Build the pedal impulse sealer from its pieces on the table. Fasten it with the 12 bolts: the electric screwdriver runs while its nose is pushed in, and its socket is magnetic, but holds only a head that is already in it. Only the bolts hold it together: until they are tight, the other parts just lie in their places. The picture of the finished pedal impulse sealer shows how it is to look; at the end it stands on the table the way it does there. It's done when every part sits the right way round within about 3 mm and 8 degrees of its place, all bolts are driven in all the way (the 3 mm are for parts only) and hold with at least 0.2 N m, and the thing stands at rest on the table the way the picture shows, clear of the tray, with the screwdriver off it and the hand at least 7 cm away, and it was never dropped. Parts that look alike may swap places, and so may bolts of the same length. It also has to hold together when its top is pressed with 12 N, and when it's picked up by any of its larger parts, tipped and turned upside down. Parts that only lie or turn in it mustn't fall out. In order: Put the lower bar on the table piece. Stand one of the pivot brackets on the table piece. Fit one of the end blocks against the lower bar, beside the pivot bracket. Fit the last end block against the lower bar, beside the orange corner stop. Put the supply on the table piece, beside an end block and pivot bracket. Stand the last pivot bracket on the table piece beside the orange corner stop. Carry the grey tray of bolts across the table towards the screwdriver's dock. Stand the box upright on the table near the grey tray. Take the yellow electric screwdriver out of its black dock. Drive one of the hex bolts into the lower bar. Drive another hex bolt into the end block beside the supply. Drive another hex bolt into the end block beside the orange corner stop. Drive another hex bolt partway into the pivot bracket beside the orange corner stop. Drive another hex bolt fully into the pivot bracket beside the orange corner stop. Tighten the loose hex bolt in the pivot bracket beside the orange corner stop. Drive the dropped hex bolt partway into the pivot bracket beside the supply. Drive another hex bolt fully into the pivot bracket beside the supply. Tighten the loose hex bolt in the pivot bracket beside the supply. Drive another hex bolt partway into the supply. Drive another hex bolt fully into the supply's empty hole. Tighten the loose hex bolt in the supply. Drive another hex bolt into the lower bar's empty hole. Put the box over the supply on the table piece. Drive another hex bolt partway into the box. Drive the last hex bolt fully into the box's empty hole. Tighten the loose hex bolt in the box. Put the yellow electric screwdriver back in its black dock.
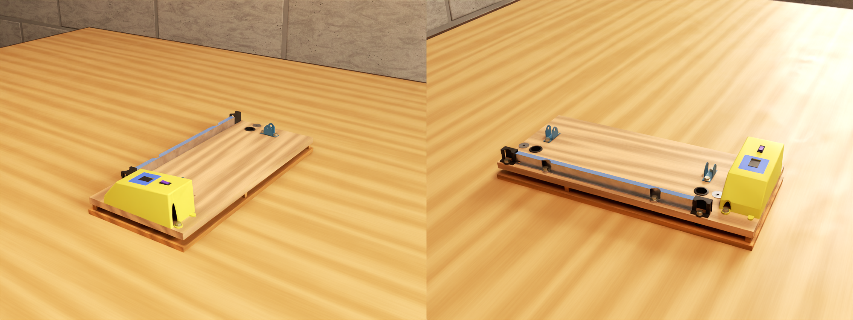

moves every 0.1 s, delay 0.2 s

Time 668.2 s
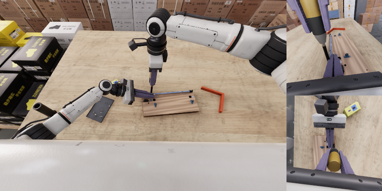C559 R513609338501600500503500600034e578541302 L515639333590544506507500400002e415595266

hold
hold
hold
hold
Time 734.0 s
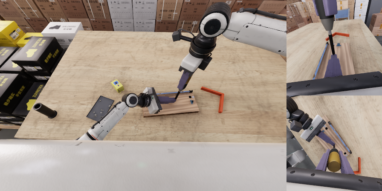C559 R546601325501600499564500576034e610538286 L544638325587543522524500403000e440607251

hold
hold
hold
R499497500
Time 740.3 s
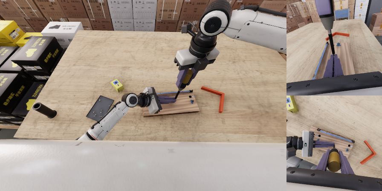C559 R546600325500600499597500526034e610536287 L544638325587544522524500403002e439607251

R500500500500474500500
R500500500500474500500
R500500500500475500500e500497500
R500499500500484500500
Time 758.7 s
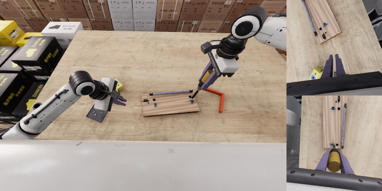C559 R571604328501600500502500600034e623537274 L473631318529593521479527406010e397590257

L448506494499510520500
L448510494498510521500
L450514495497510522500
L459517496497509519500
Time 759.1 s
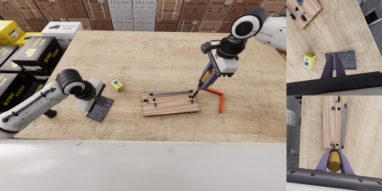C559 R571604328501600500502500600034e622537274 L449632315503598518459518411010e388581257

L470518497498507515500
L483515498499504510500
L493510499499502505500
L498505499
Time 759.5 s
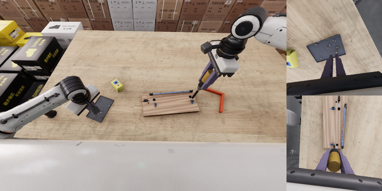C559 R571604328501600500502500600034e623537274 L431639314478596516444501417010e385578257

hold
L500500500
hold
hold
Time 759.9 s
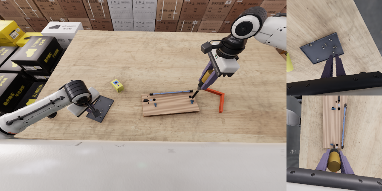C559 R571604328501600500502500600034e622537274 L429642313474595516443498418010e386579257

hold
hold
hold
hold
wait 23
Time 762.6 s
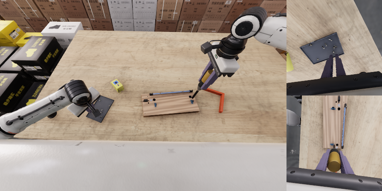C559 R571604328501600500502500600034e622537274 L429642313474595516443498418010e386579257

hold
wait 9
R500499499 L500501500
R500501498 L500503500500501500500
R500503498 L500506500500503500500
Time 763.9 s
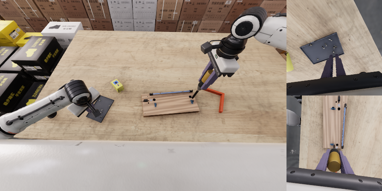C559 R571604328501600500502500600034e622537274 L430642313474595516443498418010e386579257

R500504498 L500508500500503500500
R500504498e501498499 L499507500500502500500
R500503499 L500505500
R500501500 L500503500
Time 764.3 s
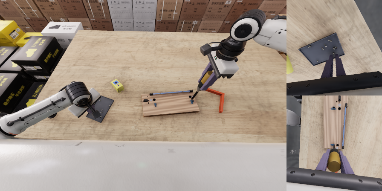C559 R571606327501600500502500600034e623537273 L429644314474595516441498420010e386579257

R500501500 L500501500
R500501500
hold
hold
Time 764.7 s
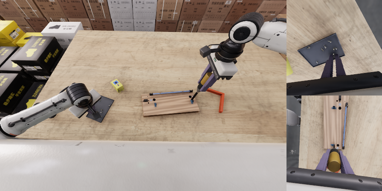C559 R571607327501600500502500600034e623537273 L429645314474595517440498420010e386579256

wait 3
L500501500500500500497
R500500500
R500501500
R500501499
L500501500500500500497
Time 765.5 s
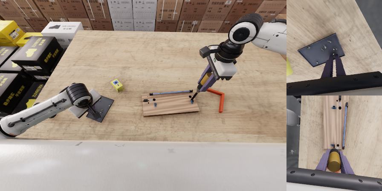C559 R571608327501600500502500600034e623537273 L429645314474595517440498420010e386579256

R501500500
R501500501
R500500502
R499500501500500500500 L500501500500500500497
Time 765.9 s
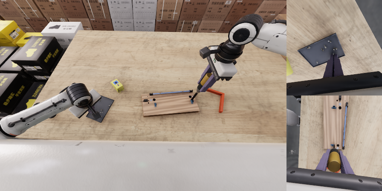C559 R571608327501600500502500600034e623537273 L429645314474595517440498420002e386579256

R498500500
R498500499
R500500498 L500501500500500500504
hold
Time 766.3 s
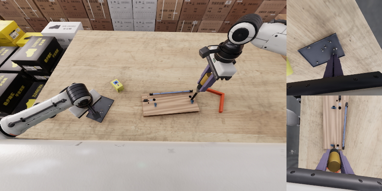C559 R571608327501600500502500600034e623537274 L429645314474595517440498420002e386579256

hold
R500499500
R500499501
hold
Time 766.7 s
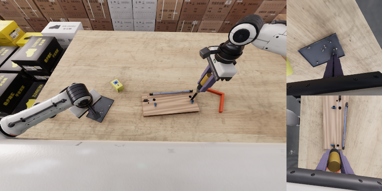C559 R571608327501600501502499600034e623537273 L429645314474595517440498420002e386579256

R500499500
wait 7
R500500500
R500502500
R500504500
R500505500
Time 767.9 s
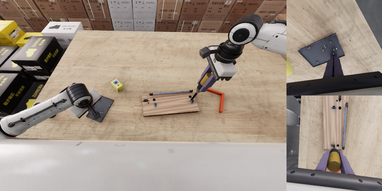C559 R571608327501600500502500600034e623537273 L429645314474595517440498420002e386579256

hold
hold
hold
hold
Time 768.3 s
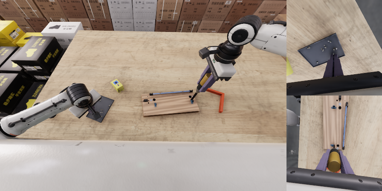C559 R571609327501600500502500600034e623537274 L430645314474595517440498420002e386579256

R500504500
hold
hold
hold
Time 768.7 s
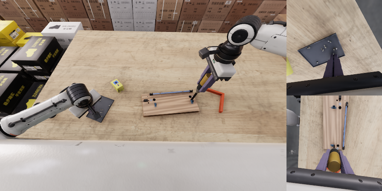C559 R571609327501600500502500600034e623537274 L430645314474595517440498420002e386579256

R501502500
R501500500
R501498500
hold
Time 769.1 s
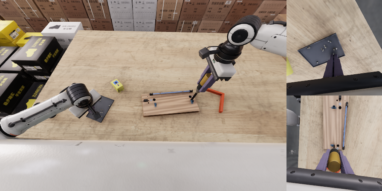C559 R571609327501600500502500600034e623537274 L430645314474595517440498420002e386579256

hold
hold
hold
hold
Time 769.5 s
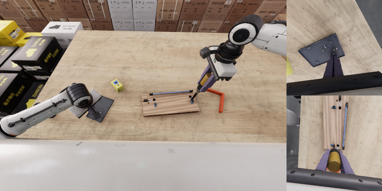C559 R571608327500600500502500600034e623537273 L429645314474595517440498420002e386579256

hold
hold
hold
hold
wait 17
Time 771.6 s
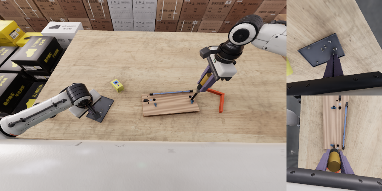C559 R571608327500600500502500600034e623537273 L429645314474595517440498420002e386579256

hold
hold
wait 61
L500498500
L502494500500499498500
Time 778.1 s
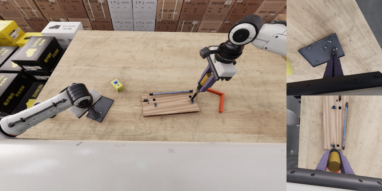C559 R571608327500600500502500600034e623537273 L429645314474595517440498420002e386579256

L511488502501497494500e498495502
L522483502502495490500
L534481504502492486500
L545483505502490482500
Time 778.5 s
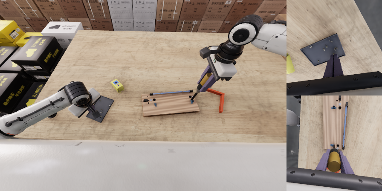C559 R571608327500600500502500600034e623537273 L432643314478596517441501419002e385579256

L551487506501489480500
L554491506501490481500
L554495506501491482500e519516505
L554497506500491483500
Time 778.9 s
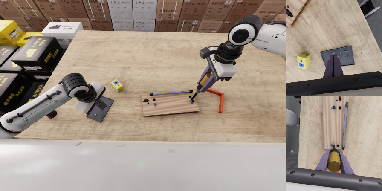C559 R571609327500600500502500600034e623537273 L450636316500598518456516412002e390583258

L553498506499491483500
L553499506499492484500
L554499506499492484500
L554498506498492484500e527514501
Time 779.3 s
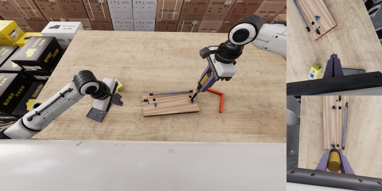C559 R571608327501600500502500600034e623537273 L474634318524595519475525406002e400590261

L553498506498492484500
L553498507497493484500
L553498506496493483500
L553498506496492483500
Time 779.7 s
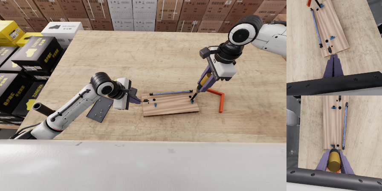C559 R571608327500600500502500600034e623537273 L498634321543588520493525404002e413597261

L553500505496492482500e529510493
L553502505495493481500
L551505505494493480500
L547508504493493479500
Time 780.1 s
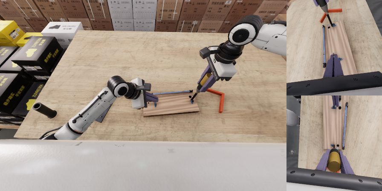C559 R571609327500600500502500600034e623537273 L521633324563575520510518402002e427602259

L535511504494494483500
L522513502496496488500
L511511501498498494500
L503509500499499498500
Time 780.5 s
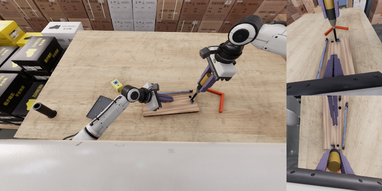C559 R571609327500600500502500600034e623537273 L542637325580557520522503403002e440605255

R500499500 L500505499
R500497500
R500493500
R500489500
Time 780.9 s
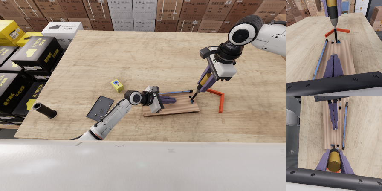C559 R571609327501600500502500600034e623537273 L545640326583552520524499403002e442606253

R499488500
R498487500500498500500 L499502499
R496485499500493500500 L499500499
R494482499500487500500 L499498499
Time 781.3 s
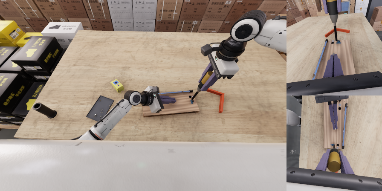C559 R571605327501600500502500600034e623536273 L545640326583552520524499403002e442606253

R489480499500478500500 L500495500
R483480499499470500500 L500494500
R479486499500466500500e490493512 L500496500
R476493498500465500500 L499498500
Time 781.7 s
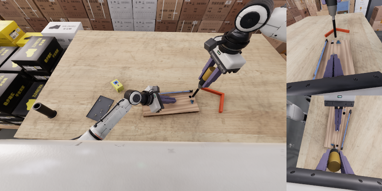C559 R568598327501600500481500598034e622534274 L545639325583553520524499403002e442606253

R475497497500465500500
R475499498500465500500
R476500498500465501500
R478500498500466501500e488498511
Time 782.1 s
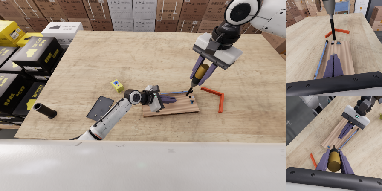C559 R558594326501600500434500575034e617533280 L544638326583553520524499403002e442606253

R483502499500470500500 Le498502502
R488504499500476500500
R493505499500485501500
R497504500500493501500
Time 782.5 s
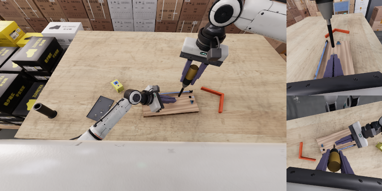C559 R549595326501600501405500532034e612533285 L544638325583553520524499403002e441606254

R499502500500498500500
hold
hold
hold
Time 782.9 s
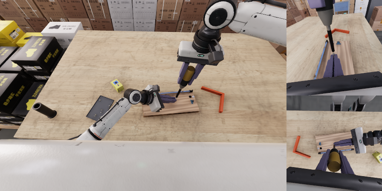C559 R547596326500600500402500518034e610534286 L544638326583553520524499403002e441606254

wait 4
R500499500500499500500
hold
hold
hold
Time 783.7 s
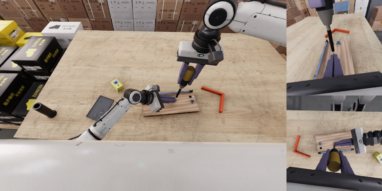C559 R547596326500600500402500517034e610534286 L544638325583553520524499403002e441606254

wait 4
R500500500
R500503500
R500505500
R500506500
R500506499 L500499500
R500504499
